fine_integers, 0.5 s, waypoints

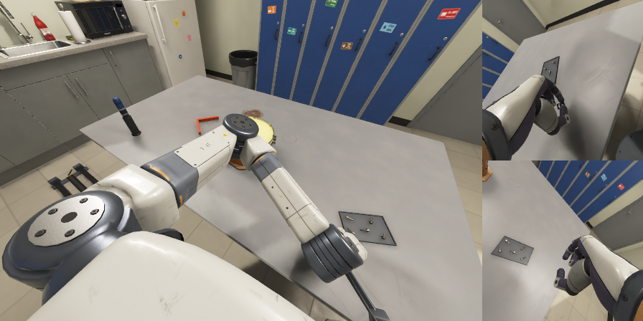R 471 -338 263, 1 -1 -100, 97 26 1, 11, tips 17 29 107, 17 66 108, 7 43 74, -10 40 66, -21 39 60. L 332 -124 49, 0 0 -100, -79 61 0, 2, tips 17 -34 107, 18 -57 108, 7 -44 68, -10 -41 61, -21 -40 55. Base. Head 32 48. Camera 117 42 554, 57 36 -74, 54 -84 0
47060,-33823,26334,19077,24768,-40,1079,1732,2856,10653,1736,6566,10814,655,4303,7376,-973,3995,6584,-2104,3899,5953,33158,-12400,4928,-13927,28155,-10,154,1721,-3357,10670,1841,-5664,10839,672,-4357,6833,-1030,-4097,6056,-2141,-4032,5508,0,0,0,5657,8312

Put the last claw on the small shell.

47075,-33804,26366,19075,24761,-47,1085,1731,2829,10636,1746,6527,10806,654,4323,7359,-982,4018,6535,-2077,3896,5952,39412,-6058,11710,-18229,25587,17,0,1684,-3563,10551,1947,-5353,10706,669,-4361,6828,-1049,-4112,6036,-2094,-4031,5498,-3,22,0,5652,8311
